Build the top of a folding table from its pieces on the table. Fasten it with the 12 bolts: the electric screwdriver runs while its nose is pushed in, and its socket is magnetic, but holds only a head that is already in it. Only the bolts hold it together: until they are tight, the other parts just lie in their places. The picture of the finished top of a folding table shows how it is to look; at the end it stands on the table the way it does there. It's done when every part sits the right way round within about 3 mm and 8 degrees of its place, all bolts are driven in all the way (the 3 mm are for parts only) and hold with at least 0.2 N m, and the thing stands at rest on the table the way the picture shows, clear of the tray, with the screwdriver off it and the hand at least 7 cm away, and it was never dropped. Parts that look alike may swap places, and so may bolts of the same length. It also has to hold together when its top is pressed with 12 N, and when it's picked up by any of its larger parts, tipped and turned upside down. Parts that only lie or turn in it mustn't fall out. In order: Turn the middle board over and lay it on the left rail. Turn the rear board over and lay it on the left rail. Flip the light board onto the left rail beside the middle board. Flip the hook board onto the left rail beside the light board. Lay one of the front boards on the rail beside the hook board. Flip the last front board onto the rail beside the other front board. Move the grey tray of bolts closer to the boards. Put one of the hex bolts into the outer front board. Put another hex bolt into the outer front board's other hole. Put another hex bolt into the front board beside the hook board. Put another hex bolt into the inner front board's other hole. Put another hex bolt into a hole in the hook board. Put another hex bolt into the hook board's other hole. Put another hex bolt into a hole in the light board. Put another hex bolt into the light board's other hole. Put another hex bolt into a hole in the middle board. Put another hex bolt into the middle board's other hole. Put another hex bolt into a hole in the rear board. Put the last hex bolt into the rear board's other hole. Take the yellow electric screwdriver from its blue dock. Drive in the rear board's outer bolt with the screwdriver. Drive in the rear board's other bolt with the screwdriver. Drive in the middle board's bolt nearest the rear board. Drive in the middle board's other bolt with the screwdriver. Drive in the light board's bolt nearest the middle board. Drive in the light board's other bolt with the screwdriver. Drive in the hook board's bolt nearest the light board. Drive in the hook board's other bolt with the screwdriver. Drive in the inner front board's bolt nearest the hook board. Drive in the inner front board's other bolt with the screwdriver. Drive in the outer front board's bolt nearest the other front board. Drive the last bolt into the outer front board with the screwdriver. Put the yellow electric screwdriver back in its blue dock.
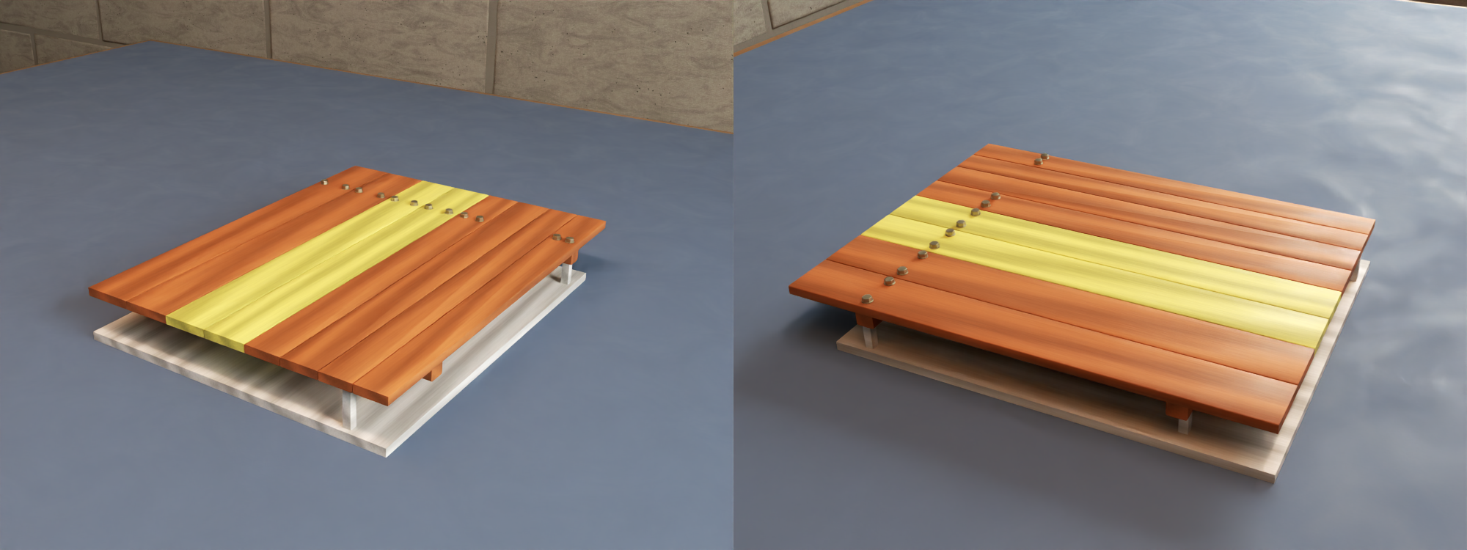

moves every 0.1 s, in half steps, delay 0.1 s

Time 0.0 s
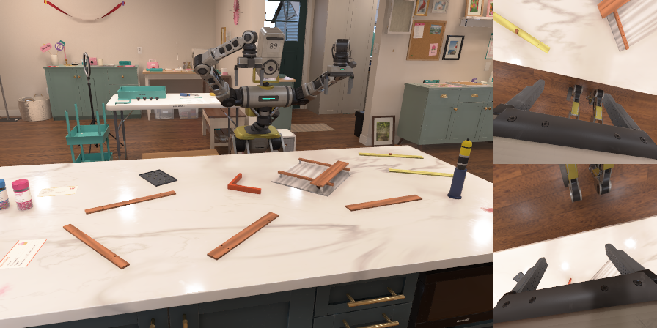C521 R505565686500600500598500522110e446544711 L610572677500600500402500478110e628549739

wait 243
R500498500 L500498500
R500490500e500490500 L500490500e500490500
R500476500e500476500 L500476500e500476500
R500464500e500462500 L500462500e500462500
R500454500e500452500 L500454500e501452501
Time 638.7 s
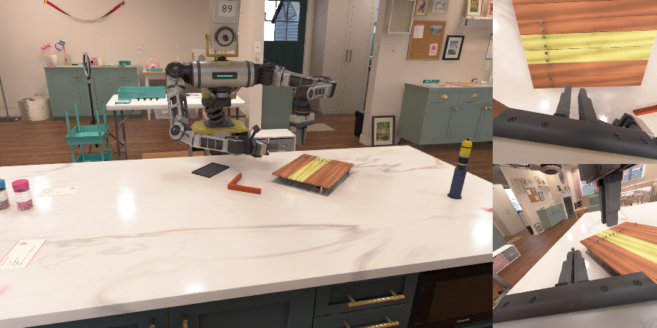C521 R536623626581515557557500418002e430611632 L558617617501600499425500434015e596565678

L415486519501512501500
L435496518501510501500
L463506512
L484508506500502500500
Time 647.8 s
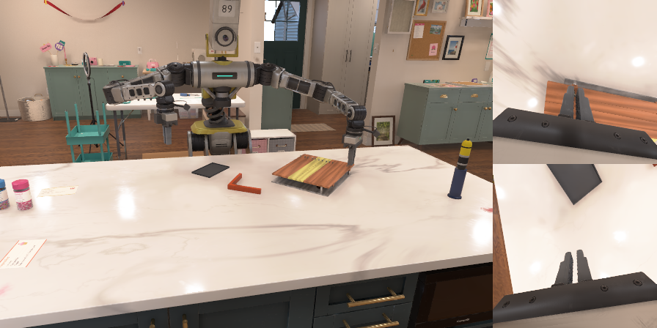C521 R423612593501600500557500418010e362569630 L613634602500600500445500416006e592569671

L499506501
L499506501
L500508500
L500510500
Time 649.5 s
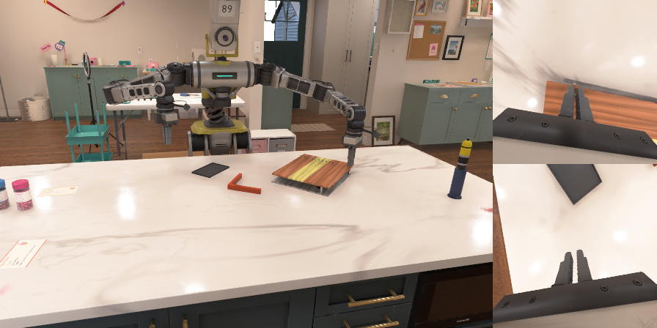C521 R423612593501600500557500418010e362569630 L613635602500600500445500416006e592570671

hold
hold
hold
hold
L500504500
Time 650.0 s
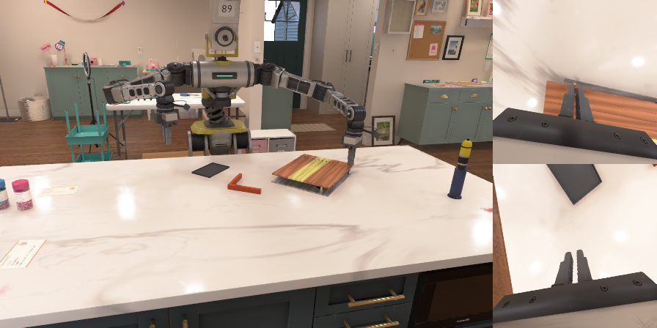C521 R423612593501600500557500418010e362569630 L613635602500600500445500416006e592570671

L500502500
hold
hold
hold
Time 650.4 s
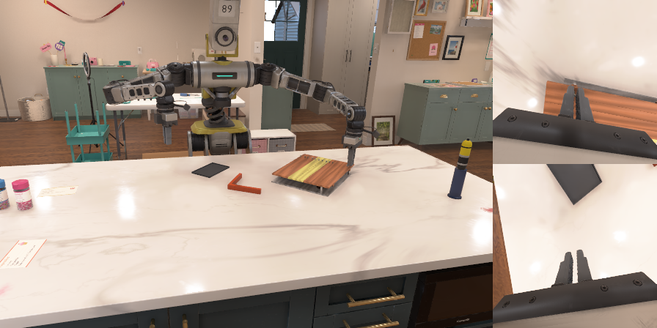C521 R423612593501600500557500418010e362569630 L613635602500600500445500416006e592570671

L501504499
L501506499
hold
hold
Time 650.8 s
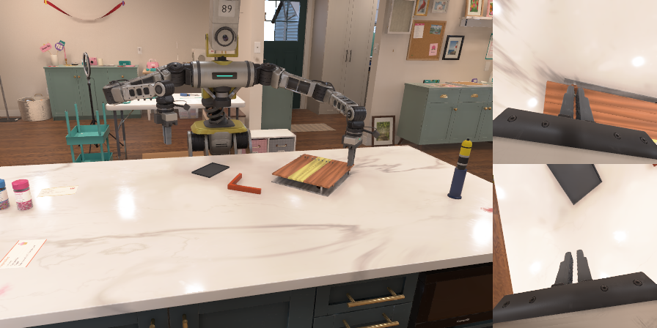C521 R423612593501600500557500418010e362569630 L613635602500600500445500416006e592570670

hold
hold
hold
L500502500
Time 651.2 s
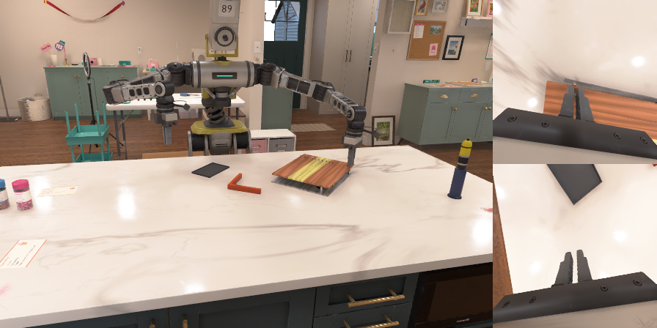C521 R423612593501600500557500418010e362569630 L613635602500600500445500416006e592570670

hold
hold
L500502497
L500504497
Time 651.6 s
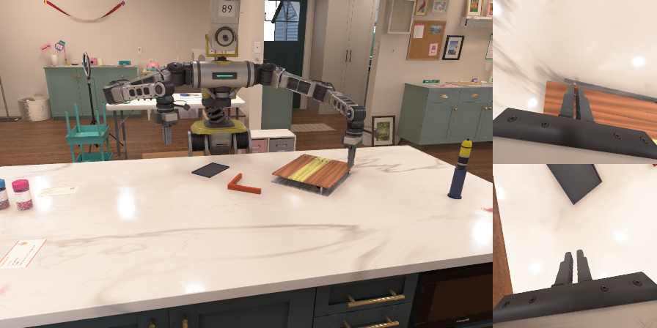C521 R423612593501600500557500418010e362569630 L613635602500600500445500416006e592570670

L500506497
L500506500
hold
hold
hold
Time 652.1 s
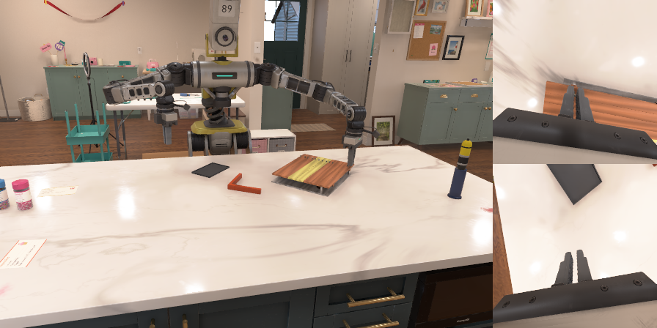C521 R423612593501600500557500418010e362569630 L613635602500600500445500416006e592570670

hold
L500504500
L500502500
L503496500
L507490505
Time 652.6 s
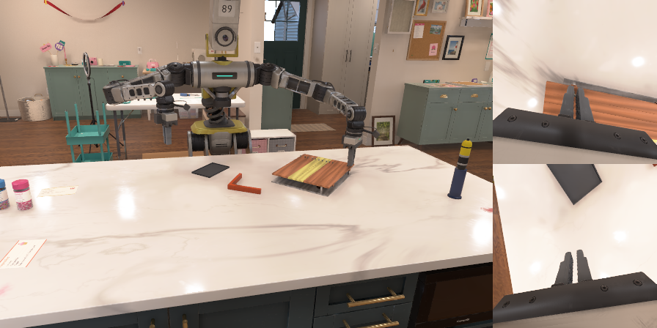C521 R423612593501600500557500418010e362569630 L613635602500600500445500416006e592570670

L510486508
L508488506
L505494503
hold
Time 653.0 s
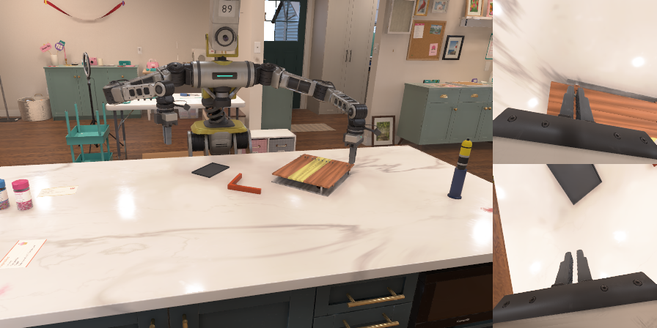C521 R423612593501600500557500418010e362569630 L614633603500600500445500416006e593569672

L500498500
hold
L500500500
hold
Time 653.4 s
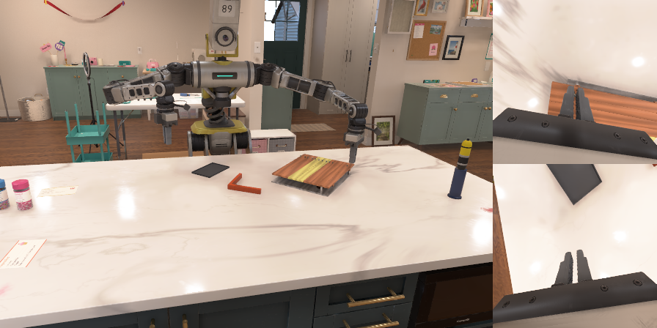C521 R423612593501600500557500418010e362569630 L614632603500600500445500416006e593569672

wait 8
L497502497
L495504497
L493508495
L492508494
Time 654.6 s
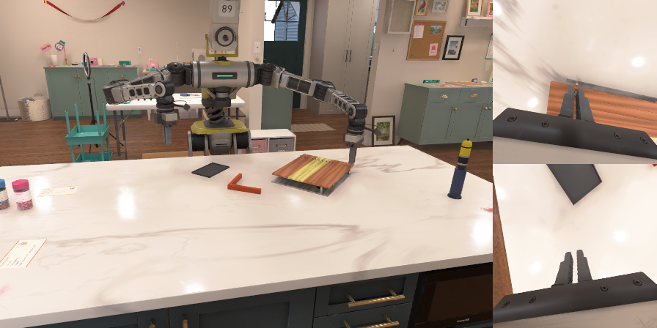C521 R423612593501600500557500418010e362569630 L614633603500600500445500416006e593569671

L495506494
L499504499
L501504501
L501504501
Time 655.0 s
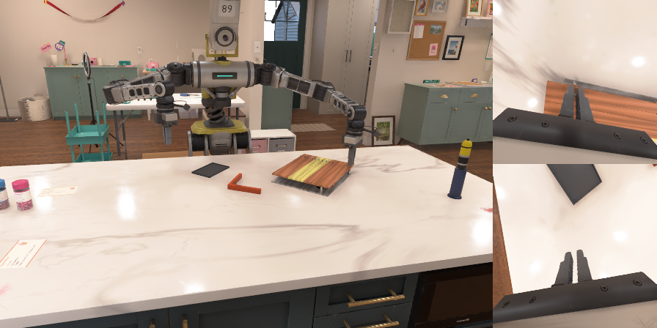C521 R423612593501600500557500418010e362569630 L613634602500600500445500416006e592569671

L500506500
L500506500
L501506501
L500510500
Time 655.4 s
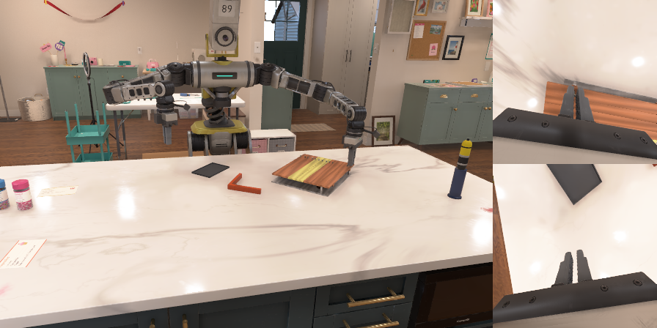C521 R423612593501600500557500418010e362569630 L613635602500600500445500416006e592570670

hold
L500512500
hold
hold
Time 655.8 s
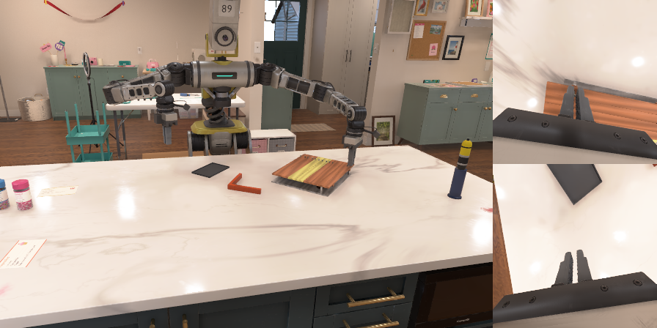C521 R423612593501600500557500418010e362569630 L613635602500600500445500416006e592570670

hold
hold
hold
L500508500
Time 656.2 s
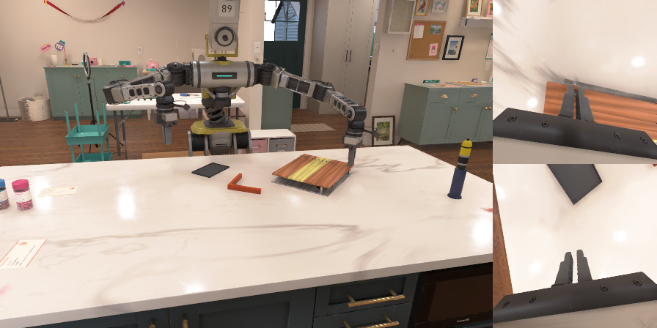C521 R423612593501600500557500418010e362569630 L613635602500600500445500416006e592570670

L500504500
L500502500
L499502501
hold
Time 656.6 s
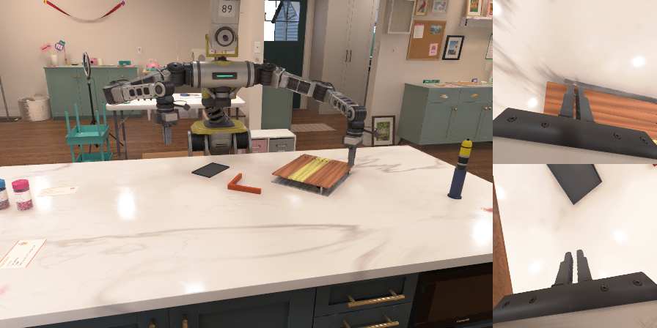C521 R423612593501600500557500418010e362569630 L613635602500600500445500416006e592570670

L500504500
L500506500
hold
hold
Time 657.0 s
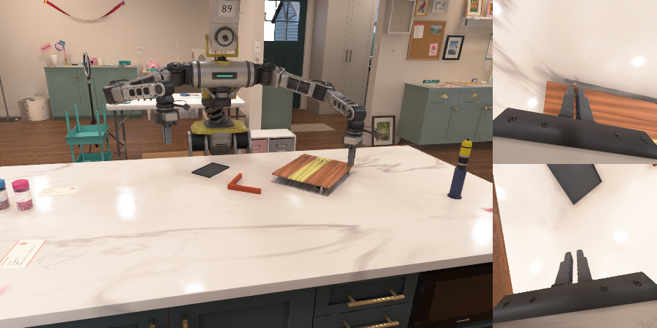C521 R423612593501600500557500418010e362569630 L613635602500600500445500416006e592570670

hold
hold
hold
L500502500
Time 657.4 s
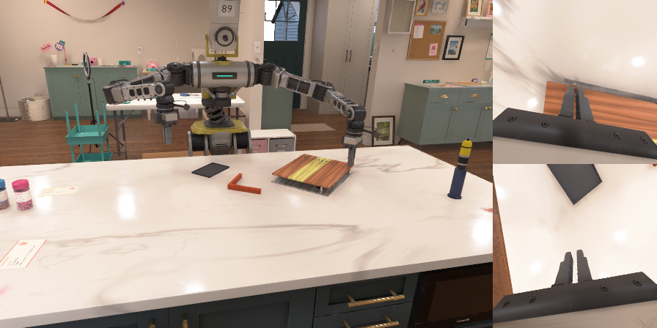C521 R423612593501600500557500418010e362569630 L613635602500600500445500416006e592570670

hold
L499500501
L499502501
L500504500
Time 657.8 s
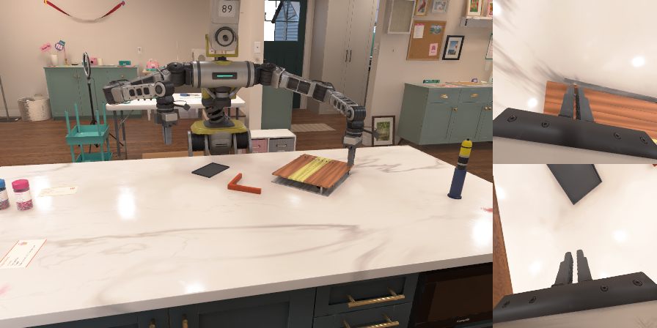C521 R423612593501600500557500418010e362569630 L613635602500600500445500416006e592570671

L500506500
hold
hold
hold
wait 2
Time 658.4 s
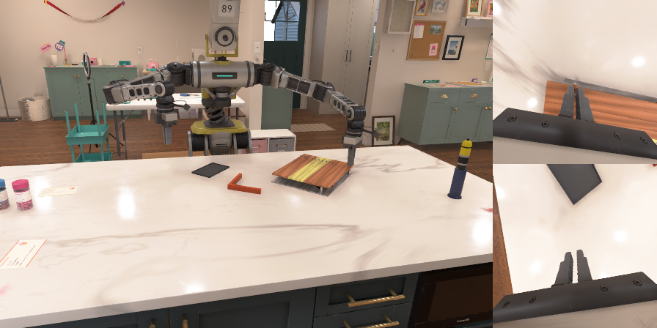C521 R423612593501600500557500418010e362569630 L613635602500600500445500416006e592570671

L500504500
L500502500
hold
L500502497
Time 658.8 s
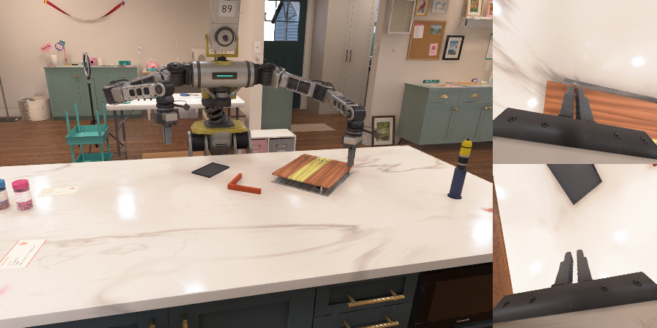C521 R423612593501600500557500418010e362569630 L613635602500600500445500416006e592570671

L500504497
L499506499
L500506500
hold
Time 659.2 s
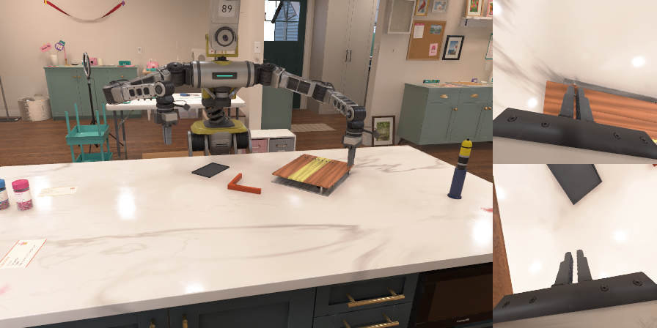C521 R423612593501600500557500418010e362569630 L613635602500600500445500416006e592570670

hold
hold
hold
L500504500
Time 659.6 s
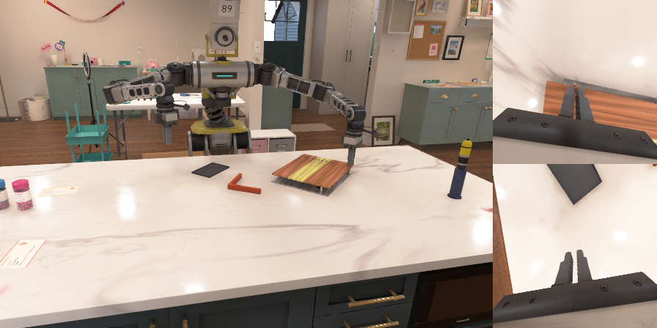C521 R423612593501600500557500418010e362569630 L613635602500600500445500416006e592570670

L500502500
L500500500
hold
hold
hold
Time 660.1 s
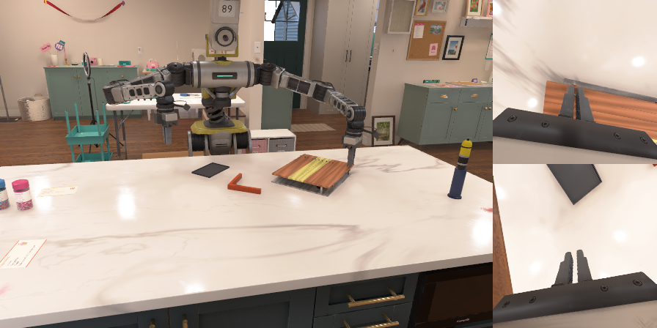C521 R423612593501600500557500418010e362569630 L612635602500600500445500416006e592570671

hold
hold
L500502500
hold
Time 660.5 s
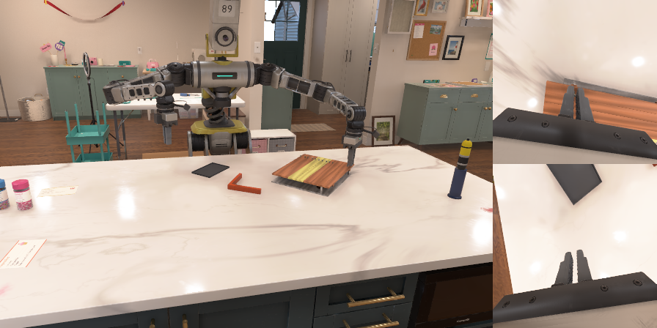C521 R423612593501600500557500418010e362569630 L612635602500600500445500416006e592570671

L500504500
hold
hold
hold
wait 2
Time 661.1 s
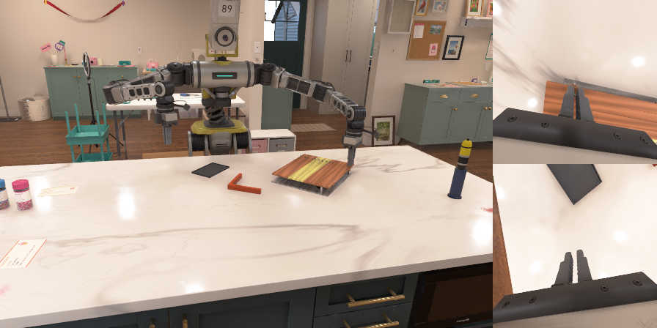C521 R423612593501600500557500418010e362569630 L612635602500600500445500416006e592570670

L501502499
L499504499
L497502500
hold
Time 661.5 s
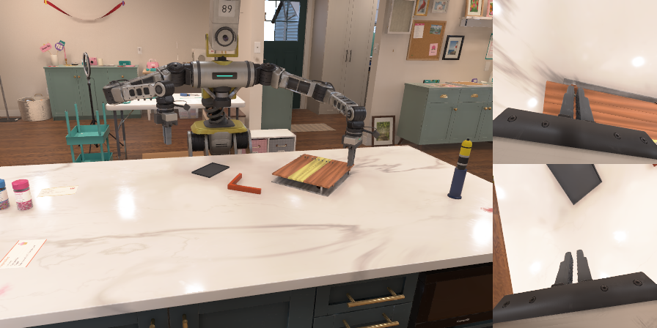C521 R423612593501600500557500418010e362569630 L612635602500600500445500416006e592570670

L500504503
L501504504
L504502504
hold
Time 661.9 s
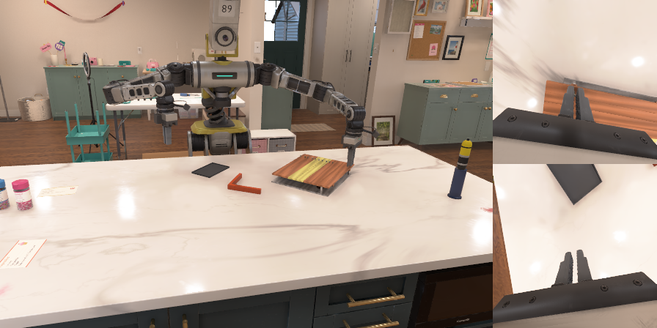C521 R423612593501600500557500418010e362569630 L612635602500600500445500416006e592570671

L504504502
L503504497
L502502496
L500502494
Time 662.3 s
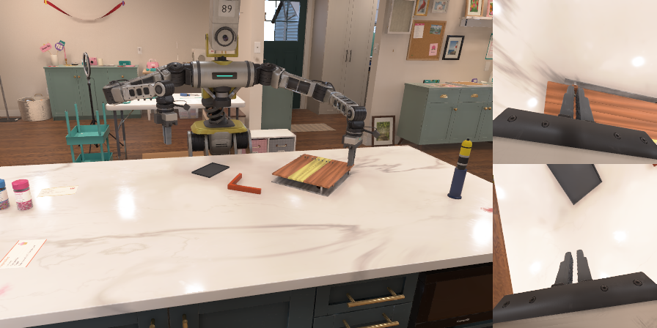C521 R423612593501600500557500418010e362569630 L613635602500600500445500416006e592570671

L500502494
L499502496
L496502496
L495502497
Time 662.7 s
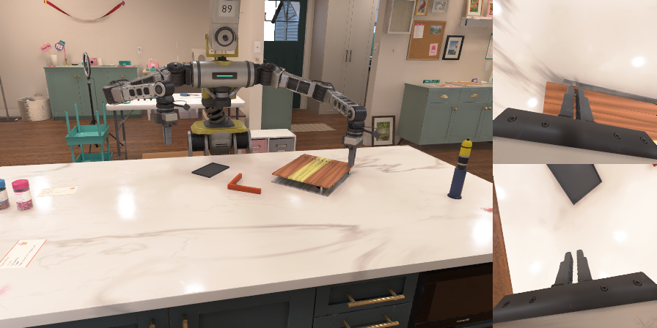C521 R423612593501600500557500418010e362569630 L613635602500600500445500416006e592570670

L494502500
L496502501
L496502501
L498502504
